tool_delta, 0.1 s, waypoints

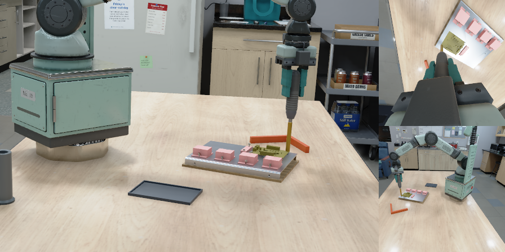R 288 305 1644, 0 100 0, -94 0 -33, 31. Camera 502, 1 24 97, 100 -4 0

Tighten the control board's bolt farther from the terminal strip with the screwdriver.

R500501503500500500469
